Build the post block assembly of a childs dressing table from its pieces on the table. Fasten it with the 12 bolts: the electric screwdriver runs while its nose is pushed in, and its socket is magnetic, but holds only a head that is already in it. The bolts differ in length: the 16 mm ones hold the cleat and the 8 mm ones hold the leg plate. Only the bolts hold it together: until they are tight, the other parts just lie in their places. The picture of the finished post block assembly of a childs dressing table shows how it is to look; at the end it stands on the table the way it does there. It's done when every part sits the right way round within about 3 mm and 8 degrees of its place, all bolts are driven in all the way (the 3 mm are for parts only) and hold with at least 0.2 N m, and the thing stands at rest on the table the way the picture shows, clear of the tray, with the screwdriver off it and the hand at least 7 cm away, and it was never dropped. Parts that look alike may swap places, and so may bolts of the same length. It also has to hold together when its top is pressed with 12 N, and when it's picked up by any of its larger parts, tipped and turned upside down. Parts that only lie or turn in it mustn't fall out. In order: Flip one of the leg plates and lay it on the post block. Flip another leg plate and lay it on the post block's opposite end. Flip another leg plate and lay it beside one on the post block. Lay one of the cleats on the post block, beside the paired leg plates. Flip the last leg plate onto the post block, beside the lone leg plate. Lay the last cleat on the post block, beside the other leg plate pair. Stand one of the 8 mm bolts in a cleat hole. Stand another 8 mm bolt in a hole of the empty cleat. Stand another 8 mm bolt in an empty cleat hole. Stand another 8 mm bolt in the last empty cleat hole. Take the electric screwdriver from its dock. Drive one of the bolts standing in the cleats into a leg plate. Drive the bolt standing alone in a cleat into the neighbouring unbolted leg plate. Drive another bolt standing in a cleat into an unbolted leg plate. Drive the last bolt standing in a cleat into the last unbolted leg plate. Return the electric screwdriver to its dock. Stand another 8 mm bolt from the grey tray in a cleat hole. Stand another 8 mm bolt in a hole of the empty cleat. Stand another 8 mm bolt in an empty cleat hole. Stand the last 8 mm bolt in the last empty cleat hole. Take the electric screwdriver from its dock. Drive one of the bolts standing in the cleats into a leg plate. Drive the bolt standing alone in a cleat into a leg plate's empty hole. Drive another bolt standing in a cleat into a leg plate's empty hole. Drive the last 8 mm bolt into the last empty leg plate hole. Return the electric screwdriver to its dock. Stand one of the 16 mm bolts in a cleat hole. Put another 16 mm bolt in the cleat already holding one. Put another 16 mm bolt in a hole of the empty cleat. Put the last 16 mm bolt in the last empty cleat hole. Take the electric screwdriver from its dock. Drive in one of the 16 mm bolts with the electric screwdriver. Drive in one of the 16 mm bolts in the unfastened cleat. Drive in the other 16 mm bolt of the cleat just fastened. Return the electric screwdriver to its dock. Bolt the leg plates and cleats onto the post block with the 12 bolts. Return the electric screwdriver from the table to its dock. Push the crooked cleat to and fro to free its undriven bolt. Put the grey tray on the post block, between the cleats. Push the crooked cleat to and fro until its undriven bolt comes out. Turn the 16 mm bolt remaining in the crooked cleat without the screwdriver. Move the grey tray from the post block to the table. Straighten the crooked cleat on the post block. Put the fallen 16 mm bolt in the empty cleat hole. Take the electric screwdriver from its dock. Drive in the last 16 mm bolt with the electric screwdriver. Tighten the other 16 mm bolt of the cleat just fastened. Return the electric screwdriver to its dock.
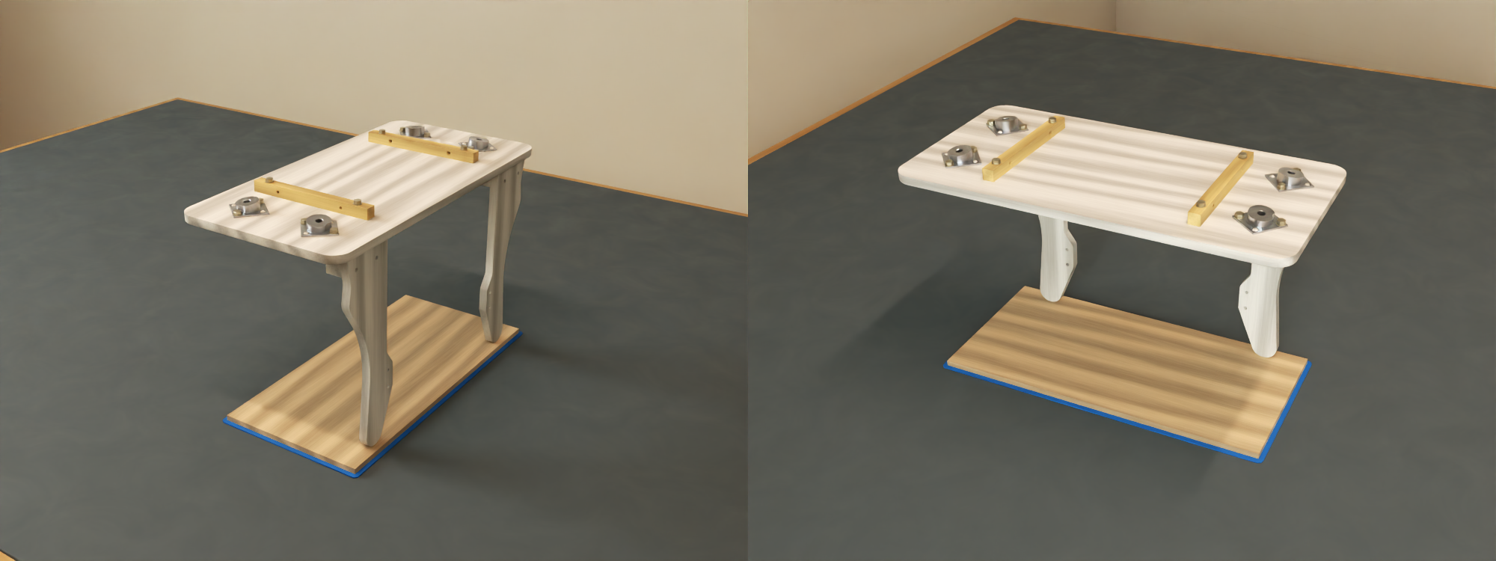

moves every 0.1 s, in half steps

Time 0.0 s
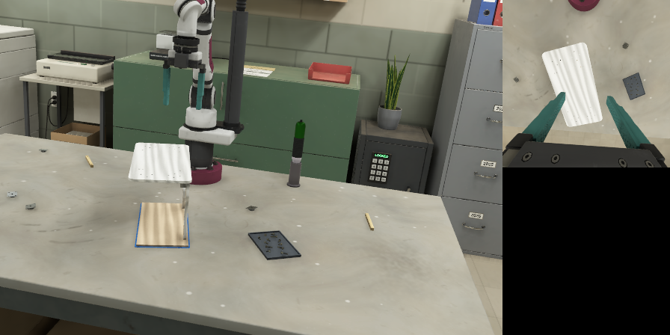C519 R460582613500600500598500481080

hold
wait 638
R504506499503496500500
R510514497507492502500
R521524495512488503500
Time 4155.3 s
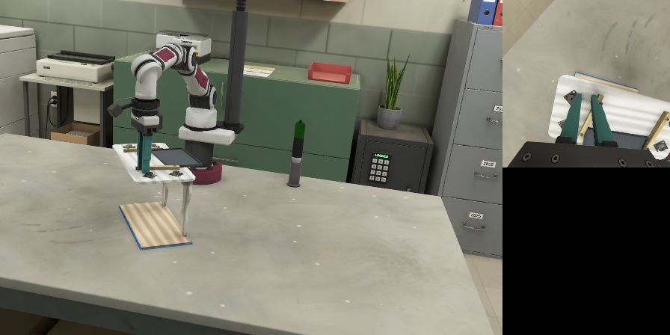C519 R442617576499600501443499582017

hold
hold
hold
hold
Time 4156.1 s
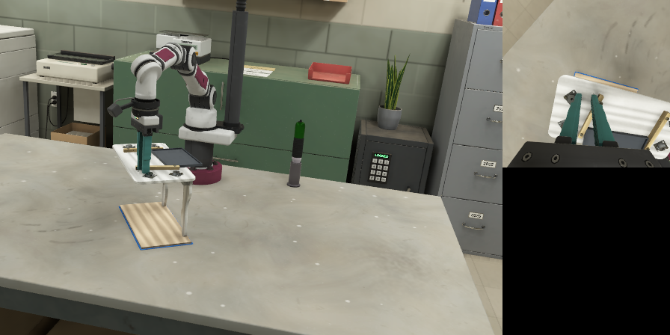C519 R442617576499600501444499583018

hold
hold
hold
hold
hold
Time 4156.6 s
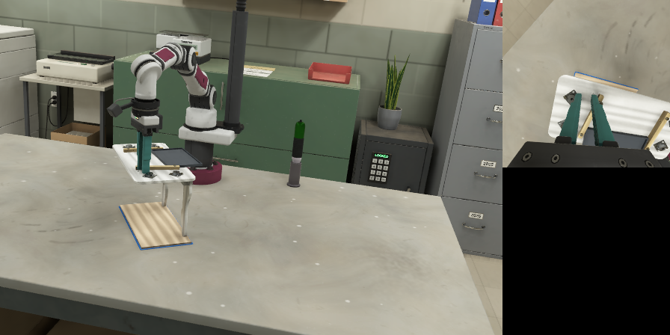C519 R442617576499600501444499583018

hold
hold
hold
hold
hold
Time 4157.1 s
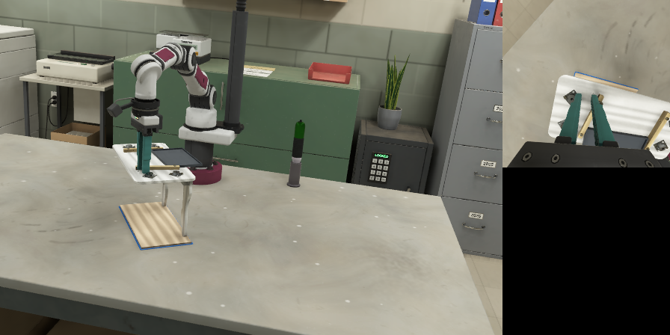C519 R442617576499600501444499583018

hold
hold
hold
hold
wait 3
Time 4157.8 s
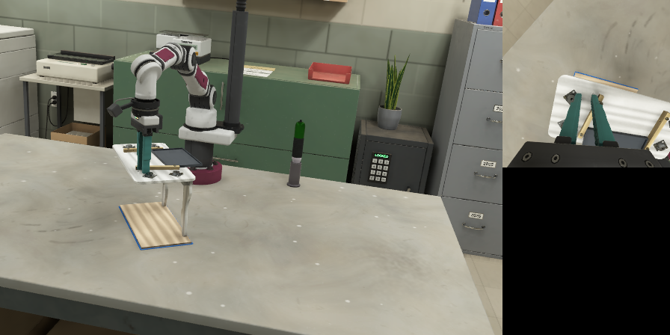C519 R441617576499600501444499583018

hold
hold
hold
hold
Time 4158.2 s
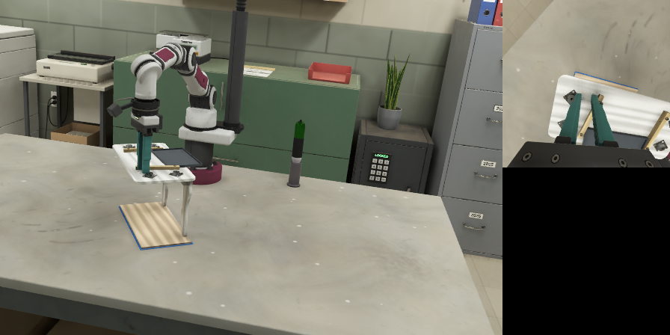C519 R441617576499600501443499582018

R502500499
R500500500
hold
R498500501
hold
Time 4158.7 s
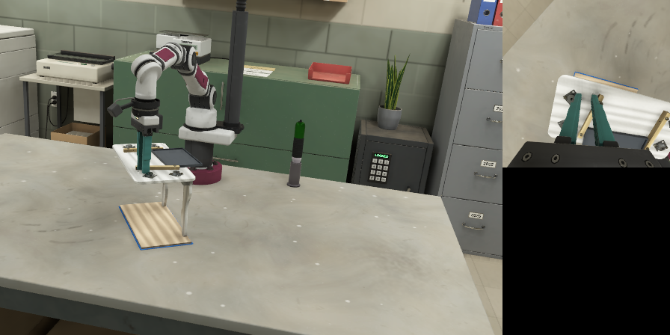C519 R441617576499600501444499583018

hold
hold
hold
hold
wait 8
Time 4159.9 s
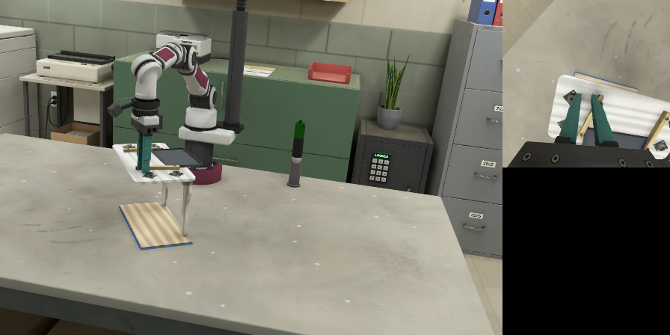C519 R441617576499600501443499582018

hold
hold
hold
hold
hold
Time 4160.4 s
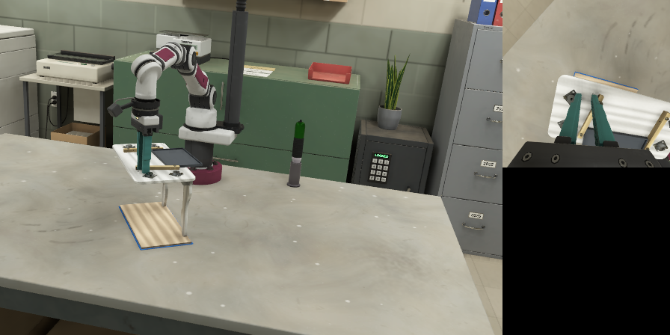C519 R441617576499600501443499582018

hold
hold
hold
hold
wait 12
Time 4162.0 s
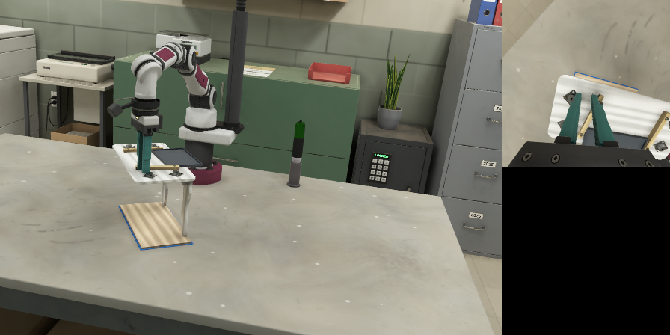C519 R441617576499600501443499582018

hold
hold
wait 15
R498500501500498500491
hold
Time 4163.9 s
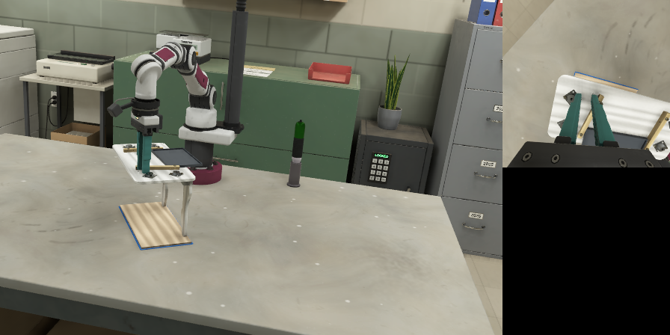C519 R441617576499600501443499582018

hold
R500500500500498500500
R500498500
R500490500
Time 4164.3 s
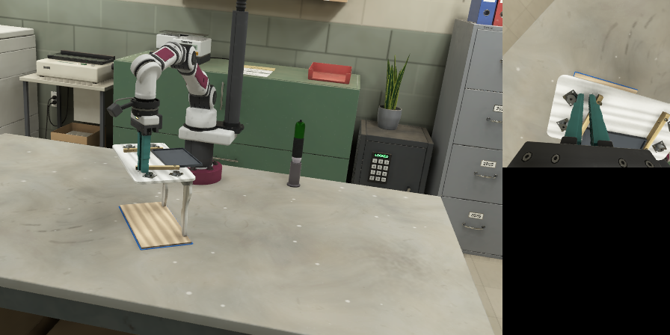C519 R441617577499600501442499582009

R500482500
R500480500
R502482499500504500500
R500488500500520500500
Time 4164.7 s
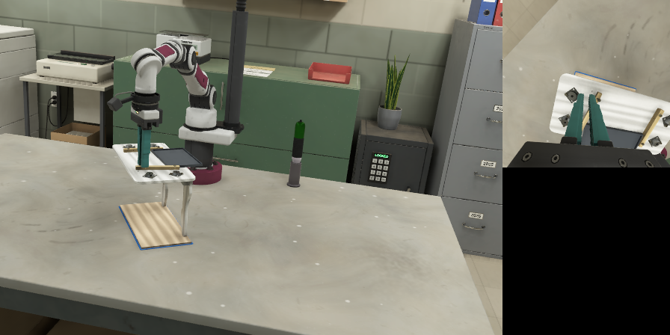C519 R441613576499600501443499582009

R502496499500534500500
R508498494500526500500
R513500490500510500540
R510500493500500500540
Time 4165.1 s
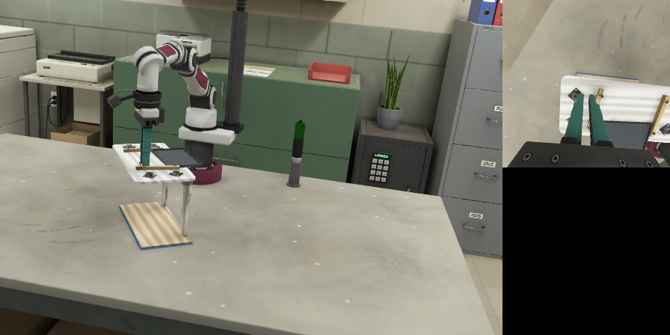C519 R443612575499600501457499590009

R503500498500500500540
R500500500500500500540
R500500500500500500540
R500500500500500500530
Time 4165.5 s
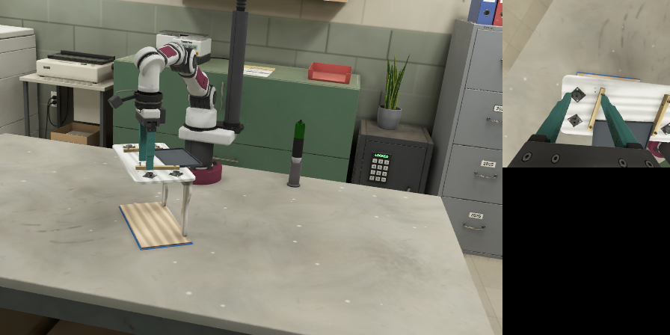C519 R443612575499600501457499590065

hold
hold
R500502500
R502510499
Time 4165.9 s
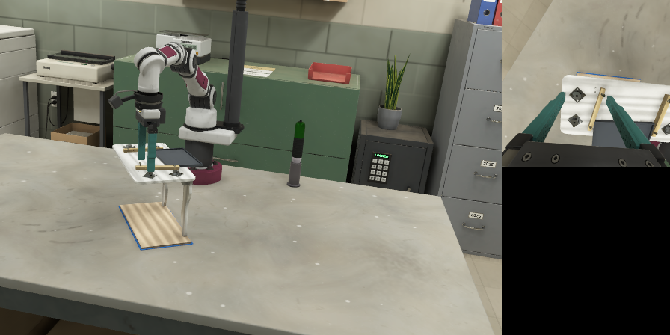C519 R443613575499600501457499590080

R502518499
R500520500
R500518500
R500514500
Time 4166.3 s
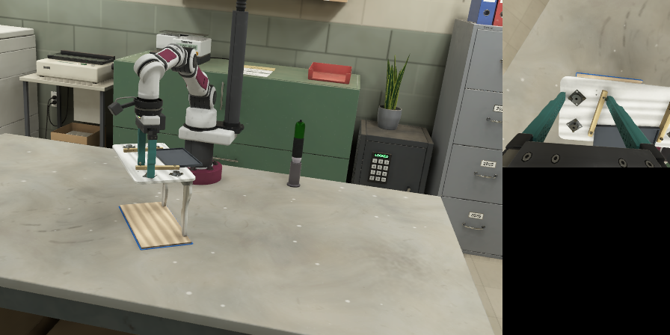C519 R443617575499600501457499590080

R501510502
R500504500
hold
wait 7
R500500500500498500492
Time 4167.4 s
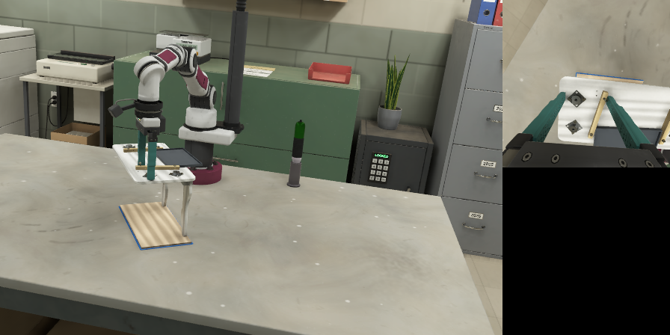C519 R443618575499600501457499590080

hold
R500500500500500500500
hold
R500500500500500500481
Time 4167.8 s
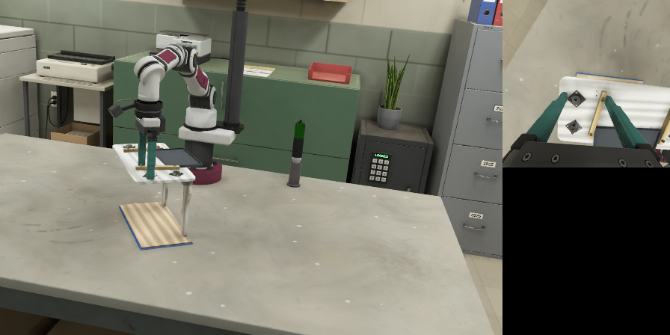C519 R443618575499600501457499590073

R502500499
hold
R500502500
hold
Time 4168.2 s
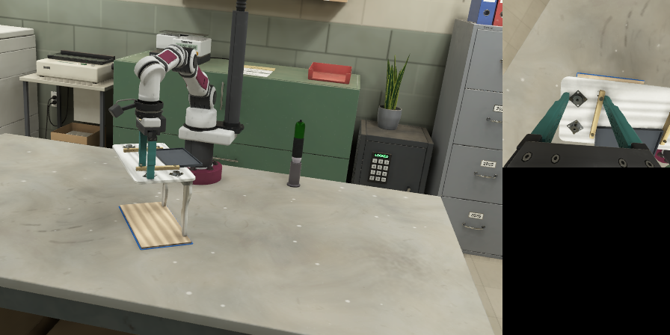C519 R444618574499600500457499590065

R500500500
R499500498
hold
hold
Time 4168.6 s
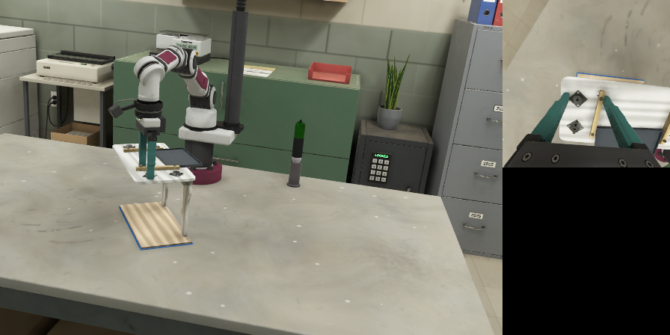C519 R444618574499600501457499590065

hold
hold
hold
hold
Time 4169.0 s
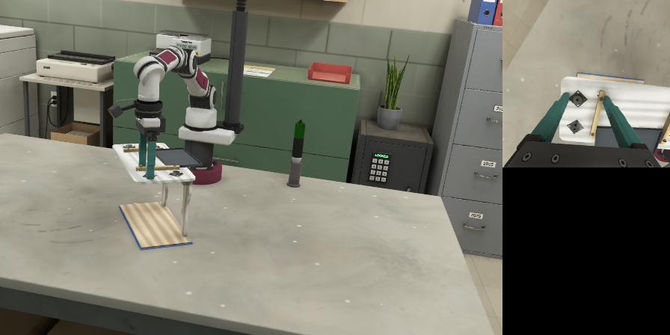C519 R444618574500600501457499590065

hold
hold
hold
hold
